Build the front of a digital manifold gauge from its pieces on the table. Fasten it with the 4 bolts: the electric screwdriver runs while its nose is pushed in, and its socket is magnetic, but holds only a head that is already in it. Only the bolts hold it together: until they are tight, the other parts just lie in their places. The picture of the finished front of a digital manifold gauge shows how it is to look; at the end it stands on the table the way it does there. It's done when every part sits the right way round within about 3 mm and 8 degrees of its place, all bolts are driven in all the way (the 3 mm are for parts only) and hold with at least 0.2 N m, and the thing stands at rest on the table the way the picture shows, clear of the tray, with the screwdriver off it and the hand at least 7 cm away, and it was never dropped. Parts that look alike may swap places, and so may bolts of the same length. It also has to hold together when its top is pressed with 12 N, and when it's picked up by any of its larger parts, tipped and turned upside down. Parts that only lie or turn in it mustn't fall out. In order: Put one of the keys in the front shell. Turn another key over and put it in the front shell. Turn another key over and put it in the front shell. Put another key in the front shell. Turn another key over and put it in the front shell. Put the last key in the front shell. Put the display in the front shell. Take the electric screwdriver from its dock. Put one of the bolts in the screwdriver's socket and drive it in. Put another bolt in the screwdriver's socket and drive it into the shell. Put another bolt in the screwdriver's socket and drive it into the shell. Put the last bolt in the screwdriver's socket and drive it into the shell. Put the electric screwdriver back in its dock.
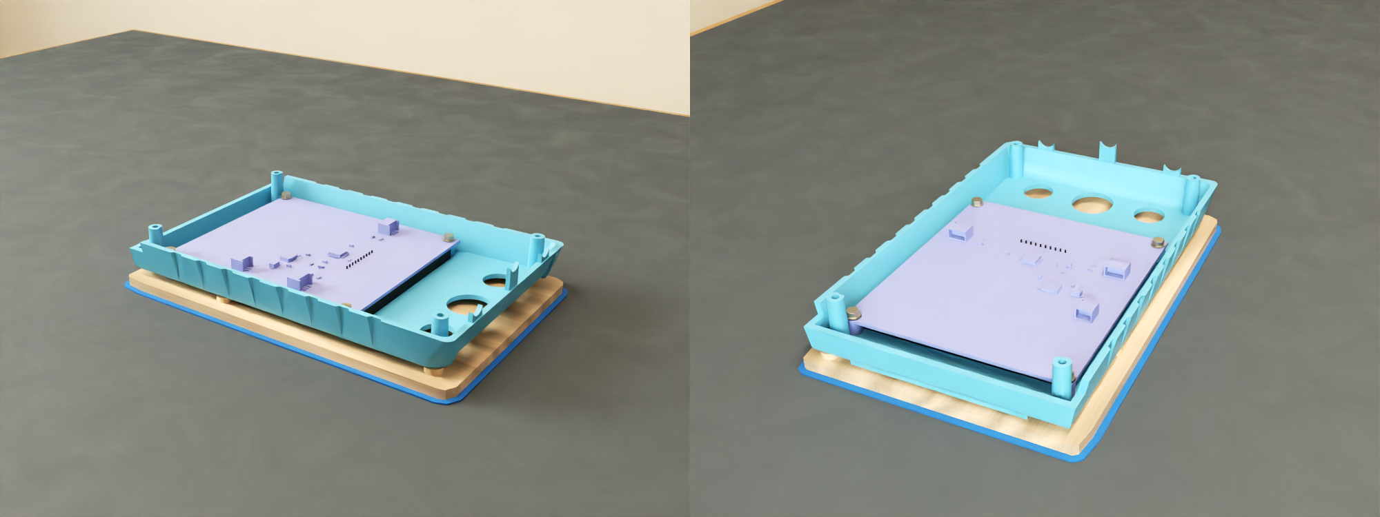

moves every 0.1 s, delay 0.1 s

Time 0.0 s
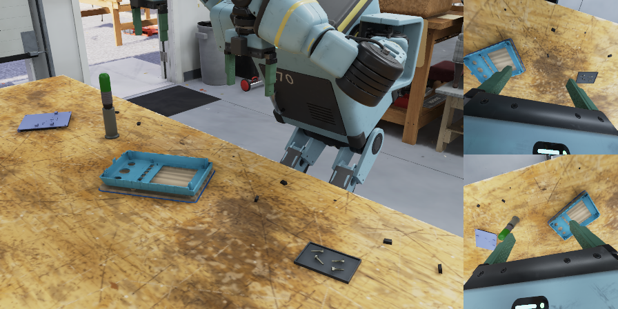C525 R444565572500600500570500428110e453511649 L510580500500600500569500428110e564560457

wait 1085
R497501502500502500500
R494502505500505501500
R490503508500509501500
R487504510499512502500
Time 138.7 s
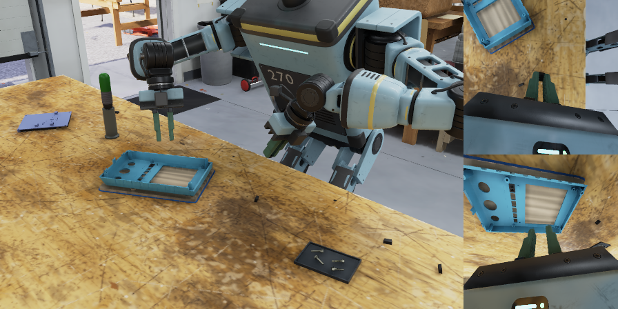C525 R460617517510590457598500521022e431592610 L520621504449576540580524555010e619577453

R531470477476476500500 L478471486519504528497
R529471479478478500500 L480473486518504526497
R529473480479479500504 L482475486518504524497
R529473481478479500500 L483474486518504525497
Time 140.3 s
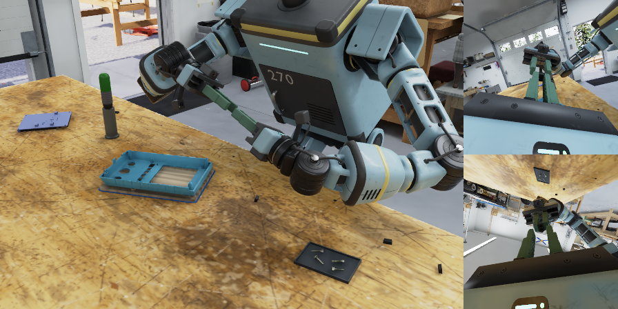C525 R499587489565534432551548572024e442604592 L502589486435466568550547572010e613610463

hold
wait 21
R500500500500500500495
R501501498
R503502497
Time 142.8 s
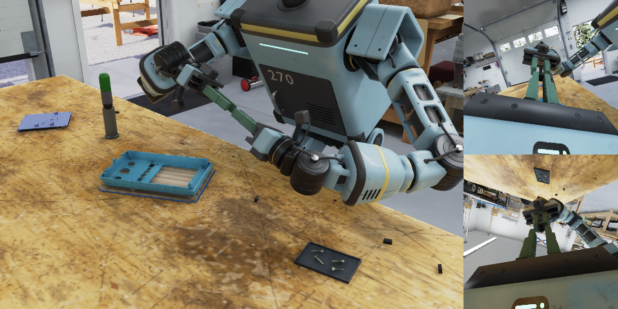C525 R499588488565534432550548572019e442604591 L502589486435466568550547572010e613610463

R504503497
R503503497
R503502497
R503502497
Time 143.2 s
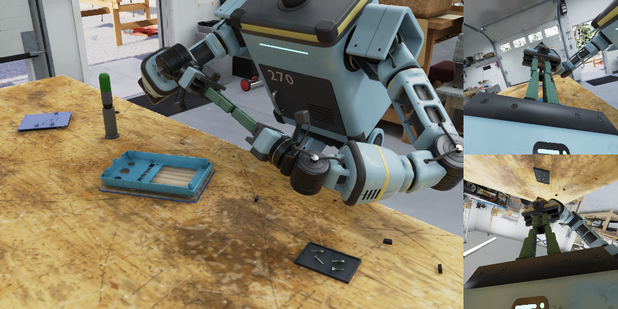C525 R501589487565534432550547572019e443604590 L502589486435466568550547572010e613610463

R503502497
R502501498
R502501498
R502501498
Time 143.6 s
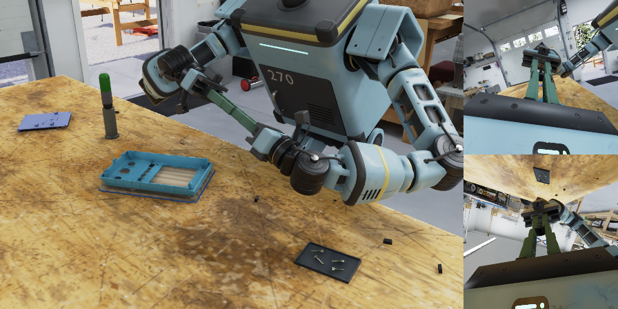C525 R502589486565534432551548572019e444605589 L502589486435466568550547572010e613610463

R502501498
R500500500
hold
hold
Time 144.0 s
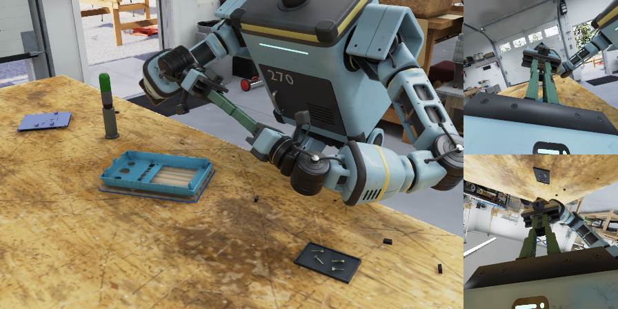C525 R502589486565534432550548572019e444605589 L502589486435466568550547572010e613610463

hold
R500500500
hold
R500500500500500500481
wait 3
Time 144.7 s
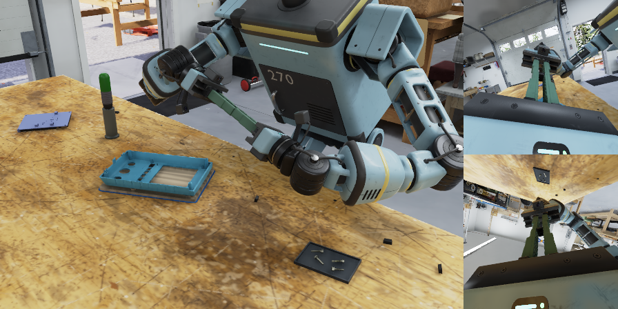C525 R502589486565534432550548572013e444605589 L502589486435466568550547572010e613610463

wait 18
L500500500500500500515
L500500500500500500508
hold
hold
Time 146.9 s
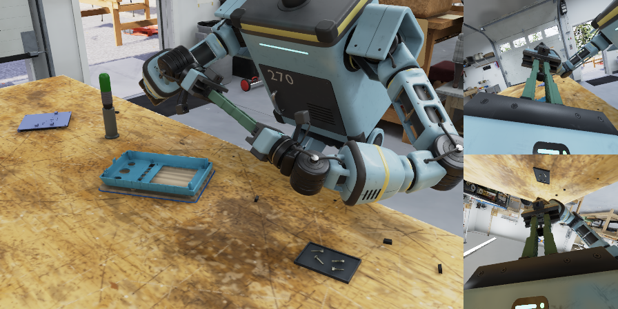C525 R502589486565534432550547572013e444605589 L502589486435466568550547572018e613610463

R497499503 L503502497
R490498510500498502500 L510505490500500499500
R481502517500494506500 L519511484498499495500
R475511522500487513500 L527517482496499487504
R470520525500480520500 L533522481493499478500
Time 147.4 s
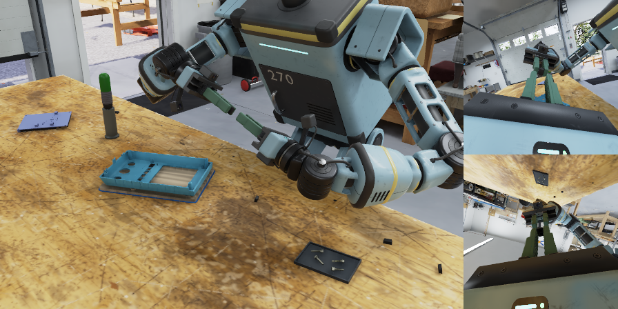C525 R494591493567541438538552576013e441603594 L509594481431474568554545572022e621605463

R467524526501475524500 L538526480491499471500
R465527527501473526500 L541529480490498467500
R463530527501472527500 L544531480488497464500
R461532527501472528500 L546531480487496462500
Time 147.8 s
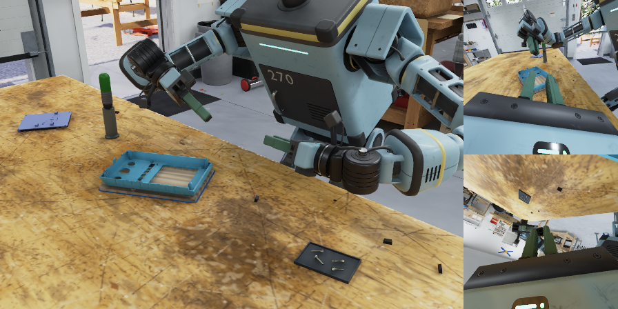C525 R482601503567563461493557582013e437596595 L524604473427512567567528568022e638585462

R460531526501472529500 L547530479487494462504
R460531526501472529500e493481502 L548530478487492464500
R459531526500472528500 L548530477486490465500
R458530525500472528500 L549529476484488466500
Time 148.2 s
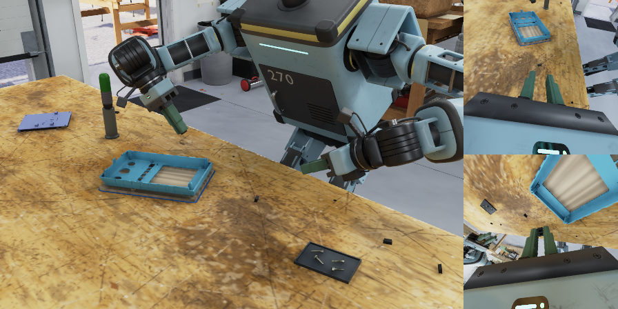C525 R465614514546588487440542568013e434589596 L545617464441562552569504573022e648572466

R460529523501473527500 L550528476483485467500
R463528521501476525500 L550527475482484469505
R468528517500480521500 L549526476482484470500
R475528513500484516500 L545525478483485472500
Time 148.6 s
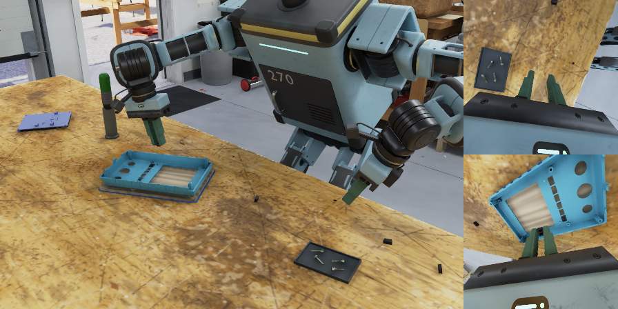C525 R446628525509600499407509535013e432587601 L569631452475595518547495588027e653565471

R486529508500490509500 L539526481485487476500
R494527504500496504500e500506506 L529526486489491482500
R498523501500499502500 L514524493494496491504
R499516500 L504519499498499497500
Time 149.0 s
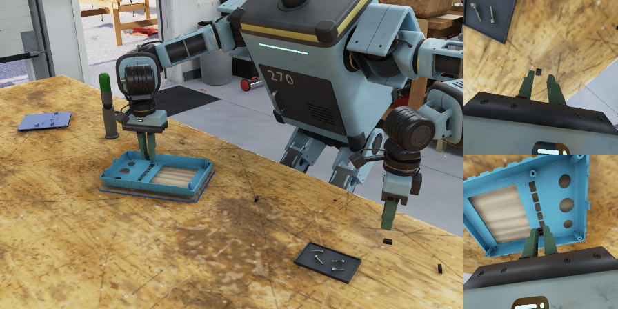C525 R442640527500600500403500526013e432590604 L582641445500600500533500594031e652566470

R500509500 L501510501500500499497
hold
L499500500
hold
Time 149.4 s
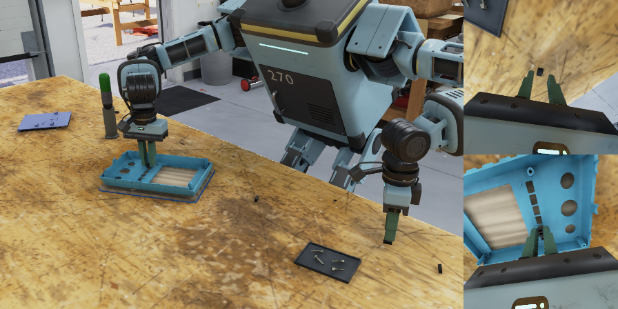C525 R442642527500600500404500526013e432591604 L582644446500600500533500594028e652567470

hold
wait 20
R500502500
R499504500
R499505500
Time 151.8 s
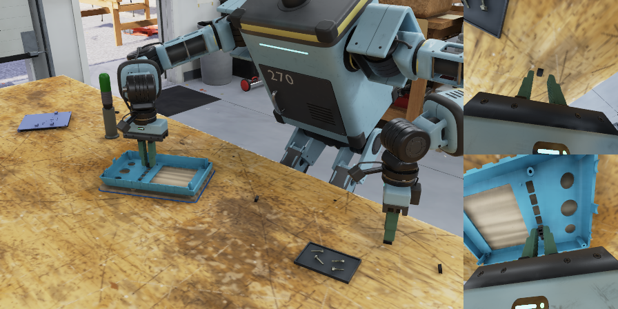C525 R442643527500600500404500526013e433591604 L582644446500600500533500594028e652568470

R500504500
R500503500
R500502500
R500502500
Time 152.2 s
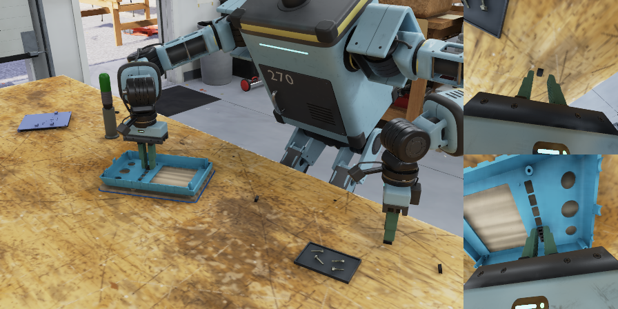C525 R442644527500600500404500526013e433592604 L582644446500600500533500594028e652568470

R500502500
R500502500
R500502500
R500502500
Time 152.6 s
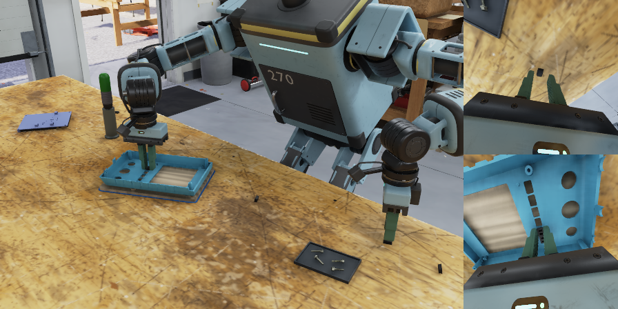C525 R442645527500600500404500526013e433592604 L582644446500600500533500594028e652568470

hold
R500500500
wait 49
L500500500500500500495
L500503500
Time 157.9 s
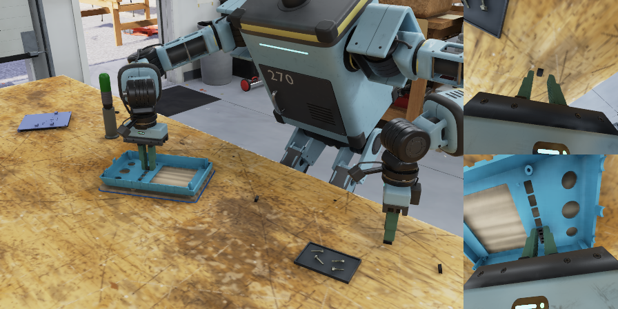C525 R442645527500600500404500526013e433592604 L582644446500600500533500594023e652568470

L499507499500501500497
L499510499
L499510499500501500500
L500507499
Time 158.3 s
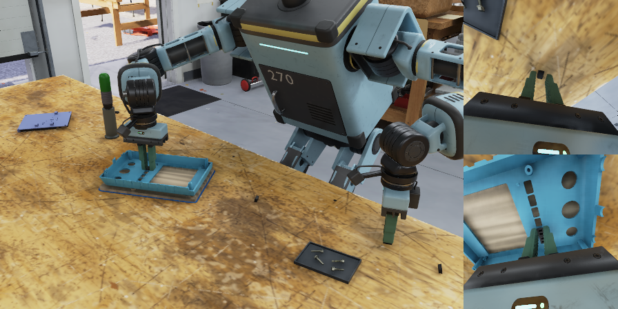C525 R442645527500600500404500526013e433592604 L582647445500600500534500594020e651569469

hold
hold
L500500501500500500493
hold
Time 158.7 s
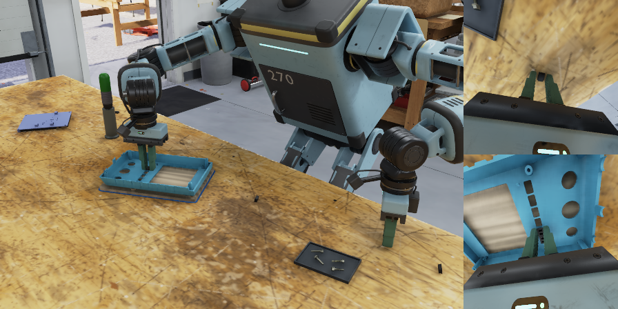C525 R442645527500600500404500526013e433592604 L582648445500600500534500594013e651569469

L500500500500500500495
hold
L500500500500500500497
hold
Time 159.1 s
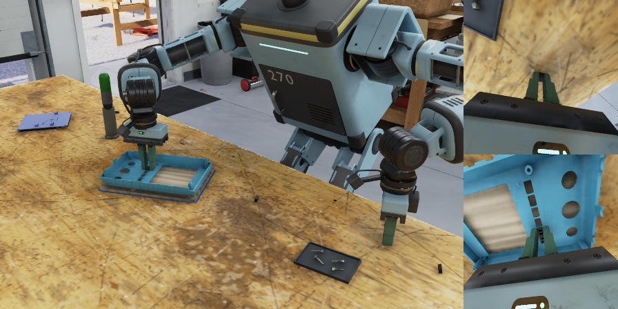C525 R442645527500600500404500526013e433592604 L582648445500600500534500594010e651569469

L500500500500500500497
L500500500500500500497
L500500500500500500497
L500500500500500500497
L500500500500500500497
L500500500500500500497
L500500500500500500497
L500500500500500500497
L500500500500500500497
L500500500500500500497
L500500500500500500497
L500500500500500500497
L500500500500500500497
L500500500500500500497
L500500500500500500497
L500500500500500500497
L500500500500500500497
L500500500500500500497
L500500500500500500497
L500500500500500500497
L500500500500500500497
L500500500500500500497
L500500500500500500497
L500500500500500500497
L500500500500500500497
L500500500500500500497
L500500500500500500497
L500500500500500500497
L500500500500500500497
L500500500500500500497
L500500500500500500497
L500500500500500500497
L500500500500500500497
L500500500500500500497
L500500500500500500497
R500500500500500500514 L500500500500500500497
R500500500500500500505 L500500500500500500497
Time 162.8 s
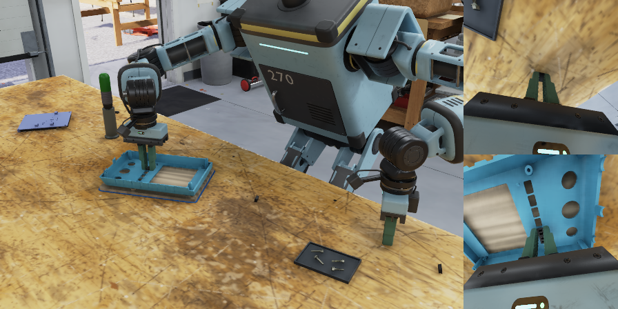C525 R443645527500600500403501526019e433592604 L582648445500600500534500594010e651569469

L500500500500500500497
L500500500500500500497
R499497500 L500497500500500500497
R500487500 L500487500500500500497
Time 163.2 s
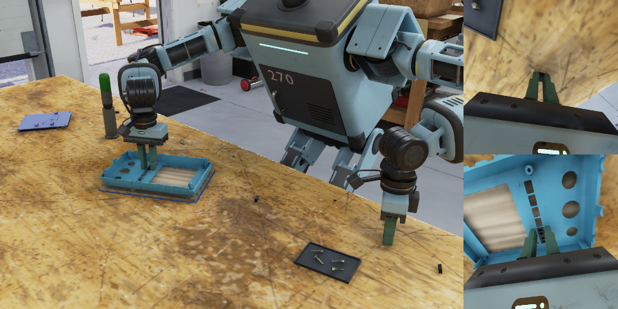C525 R442644527500600500404500526018e433592604 L582647445500600500534500594010e651569469

R503476498501502498500 L497477501501500502497
R511470493503507494500 L488473505503500509497
R521471486505513489504 L477474510506500517497
R531474479508519484500 L466476514509500524497
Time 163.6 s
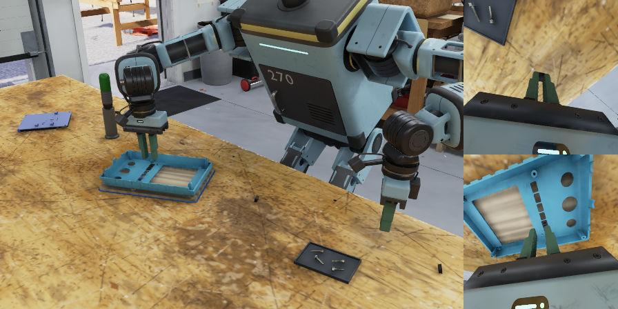C525 R447633524509600503407507536018e433588598 L576637448487599504534500594010e653564471

R538477473511524480500e513493462 L457479517512501530497
R542479469512527477500 L452481519513501534497
R544479468512528477500 L451481518513500536497
R542480469511526478500 L454480517513500535497
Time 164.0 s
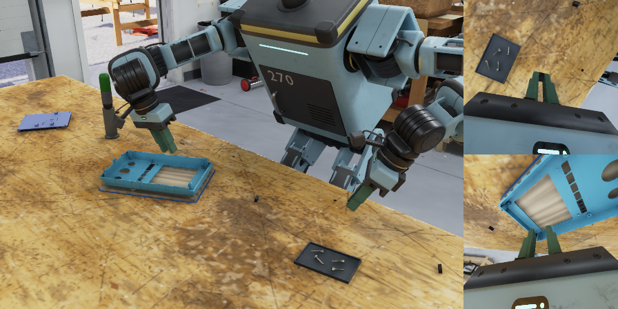C525 R467622510547588509438525575022e440588582 L554627456439576523536500593010e655562473

R539481470511525479500e517503477 L457480516513500533497
R535483472510523480500 L461482515511500530497
R532484473509522482500 L465483513510500528497
R531485474508521483504 L468484513510500527497
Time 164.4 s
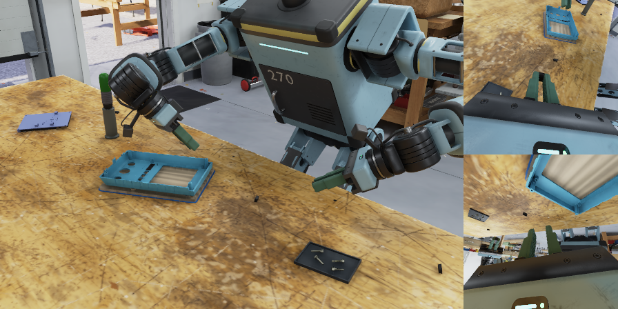C525 R480616499569572502471526592022e447590574 L540620462416543533536500593010e653568470

R530484474508521483500 L468483513510500526497
R529484474508521483500 L468483512510500526497
R530484472509521482500e509511496 L468481513510500527500
R534483469509522481500 L467480513511499529500
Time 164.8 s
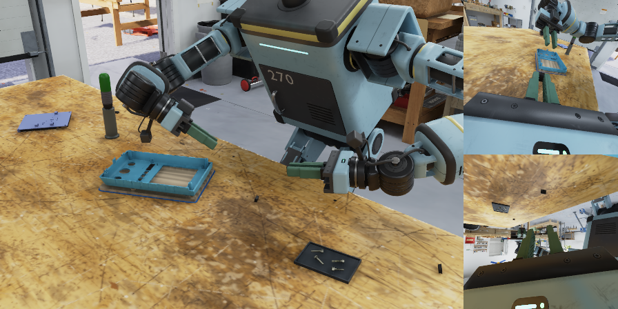C525 R493609487584553485507516598026e452595571 L526613468407502537537500593010e645579465

R535485469509521482500 L469481512511499529500
R533490473507518485503 L477486509508499523500e474536495
R529496478505513489500 L486491505505499514500
R525502486502506495495 L494495502502500506500
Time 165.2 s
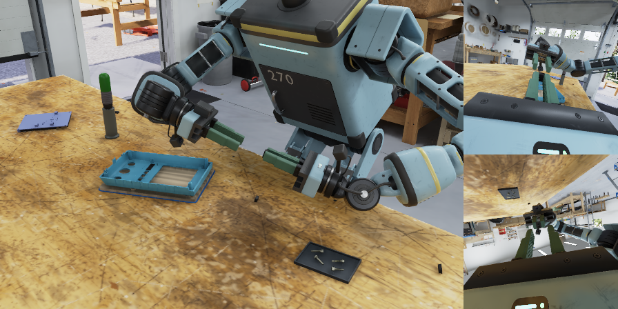C525 R507604475588536468534501594029e457601569 L516606472412467534535500594010e634594463

R518504492500502499500e507502495 L499499501501500502500
R509504496
R501501499
hold
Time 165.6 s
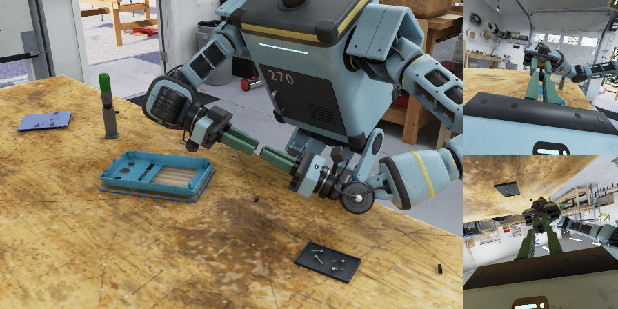C525 R512605473587535466536500593024e459602567 L516606472412465533535500594010e634595463

hold
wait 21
R501501500500500500496
R503501499
R504501498
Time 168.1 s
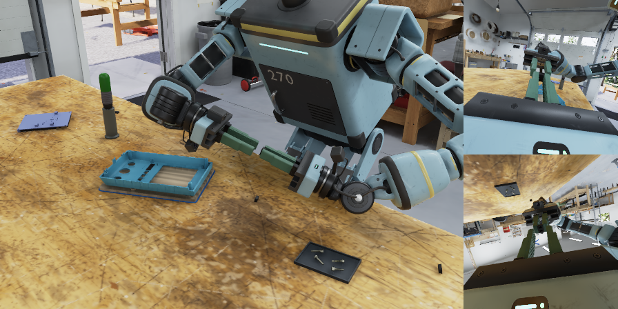C525 R512606473587535466536500593020e459602567 L516606472412465533535500594010e634595463

R504501498
R504501498
R504501498
R504501498
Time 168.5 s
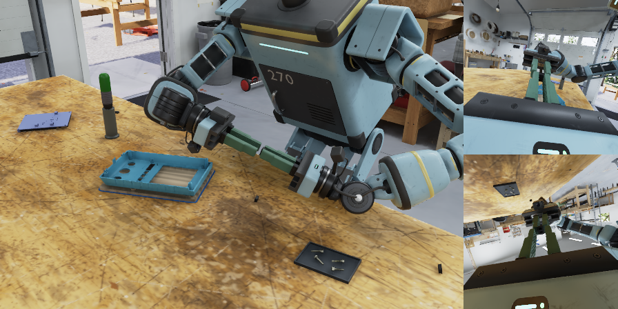C525 R514606472587535466536500593020e460602566 L516606472412465533535500594010e634595463

R504501499
R503501499
R503501499
R503501499
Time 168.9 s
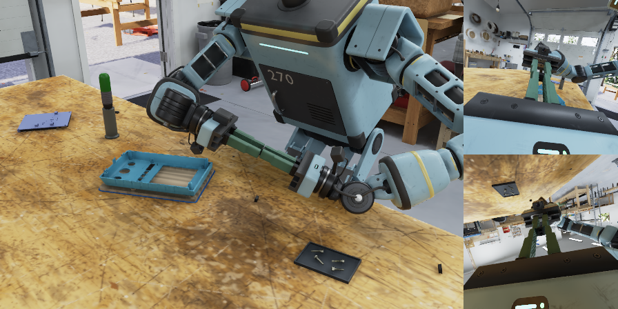C525 R515606472587535466536500593020e461602566 L516606472412465533535500594010e634595463

R503501499
R499500500
hold
hold
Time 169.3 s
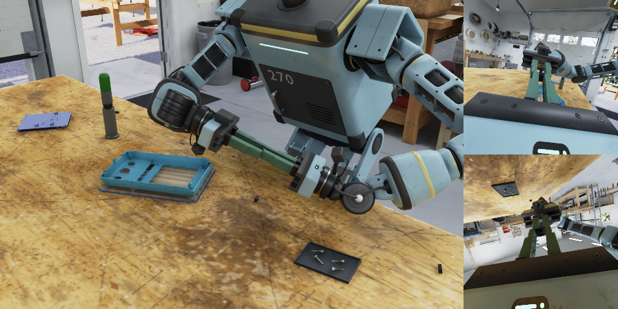C525 R515607472587535466536500593020e461602566 L516606472412465533535500594010e634595463

hold
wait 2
R500500500500500500481
hold
hold
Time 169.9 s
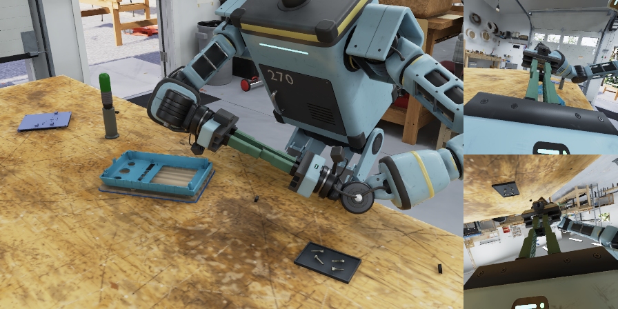C525 R515607472587535466536500593013e461602566 L516606472412465533535500594010e634595463

hold
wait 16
L500500500500500500514
L500500500500500500508
hold
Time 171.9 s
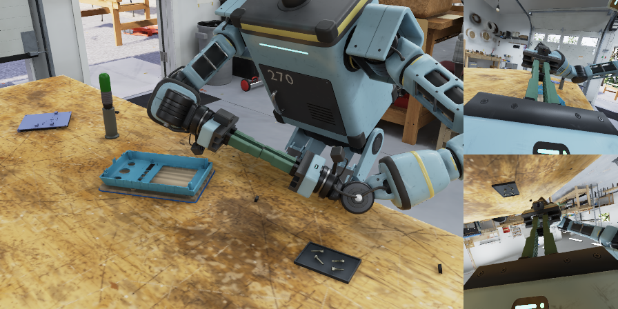C525 R515607472587535466536500593013e461602566 L516606472412465533535500594018e634595463

hold
R499500501 L501501500
R490498505501502501500 L509505497498500499500
R479497509503504502500 L518509495495500498500
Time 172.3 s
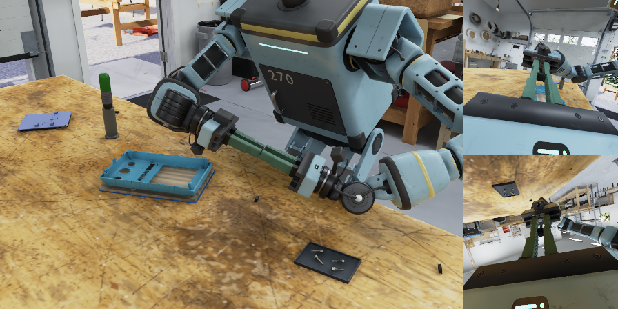C525 R514606473587536465537500593013e460602567 L517607471412466534535501594018e635594463

R469501516509509504500 L515514500486502493500
R463508521515515507500 L506517507476503487503
R458513525518520509500e464487536 L499517511469503484500
R458514527520521510500 L496517512467503483505
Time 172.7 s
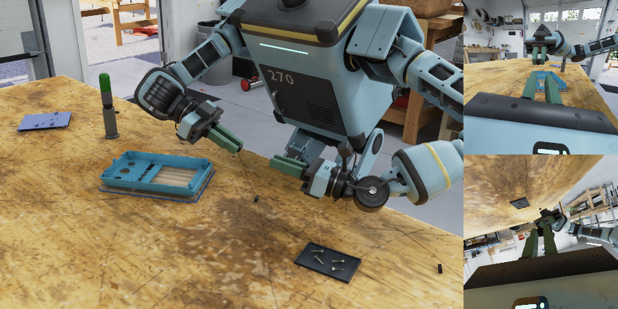C525 R498609481574551456556487582013e447599579 L521614474410493543541524588018e639586463

R463513524518519509500 L496514510471504485500
R470512520515516507500 L497512508476504487500
R473511517514514507500 L497511507478504488500
R474510517513514507500 L497510507479504489500
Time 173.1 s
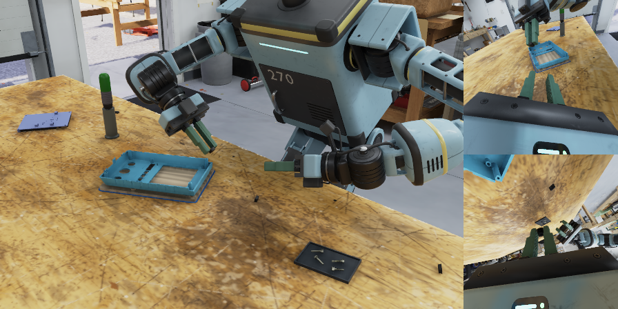C525 R484614490555569454577478560013e439593589 L519619477415529544552546572023e639580462

R474510518513514506500 L497509507480506489500
R474510519513514506500e490485513 L497510507481507488500
R473511519513513507500 L497510507481508488503
R468512523516516508500 L498512509478511486500e476489488
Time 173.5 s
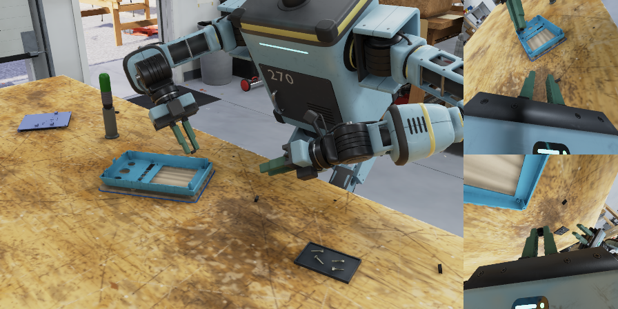C525 R473619498539583459590477538013e434587595 L518623481426554540567554551023e633576458

R459514530520521510500 L498515510473516481504
R453515534522524511500 L498516510471520478500
R453516534523524511500e495482506 L498515510472522476500
R458517532522522511500 L498514509475523476500
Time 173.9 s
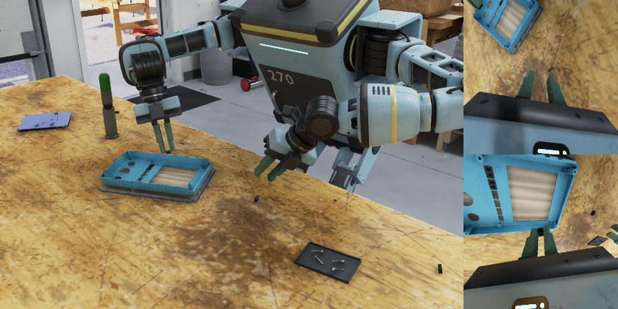C525 R454625512514597478599485499013e431580599 L517630485458586527590542508027e614571451

R462518529519520510500 L499514508477523477503e433485493
R472523523514515507500 L499515508479522479500
R482527515509510505500 L499516507481520480500
R492527507505505503500 L499518505487514486500
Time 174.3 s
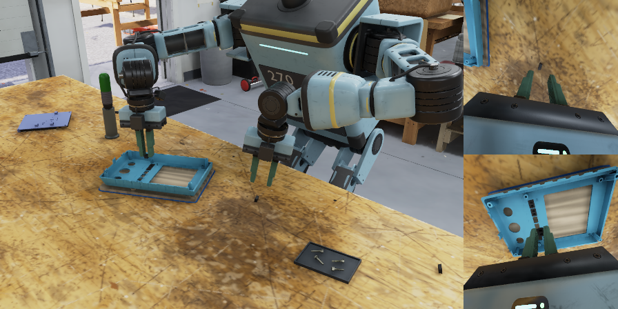C525 R441636523500600499596500474013e431580600 L516637489496600503594504466030e587566450

R498524502 L500520503494507493500
R500516500e501504500 L501516501
hold
L500501500
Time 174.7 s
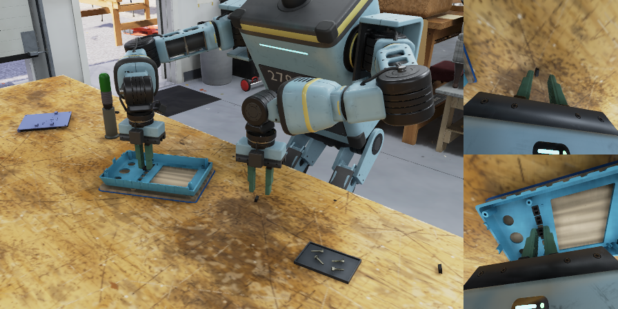C525 R441642523499600500596501473013e432583599 L516642489500600500593500462030e580568451

R500500500
hold
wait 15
R501502500
R501504501
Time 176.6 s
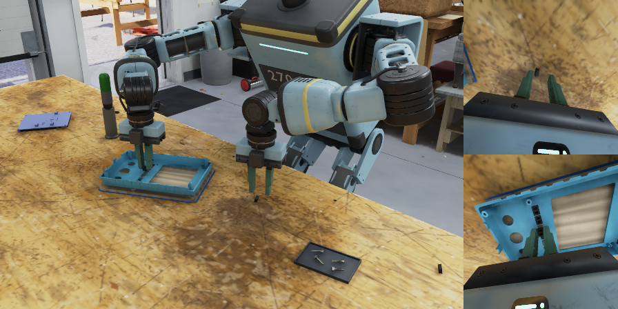C525 R441642523499600500596501473013e432583599 L516642489500600500593500463030e581568451

R500505501
R500504501
R500503501
R500503500
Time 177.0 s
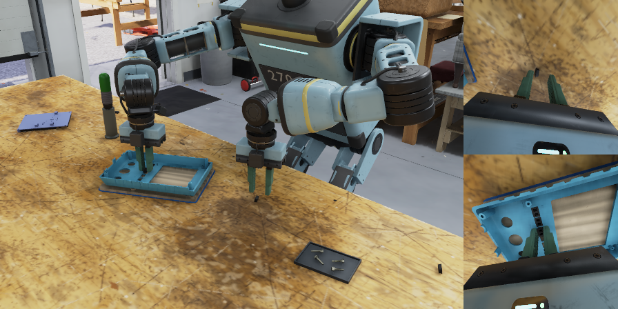C525 R441644523499600500596501473013e432584600 L516642489500600500593500462030e581568451

R500503500
R500503500
R500502500
R500502500
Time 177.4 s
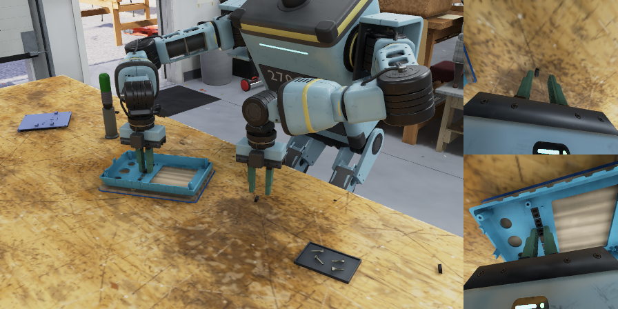C525 R441645523499600500596501473013e432584600 L516642489500600500593500462030e581568451

hold
R500500500
hold
hold
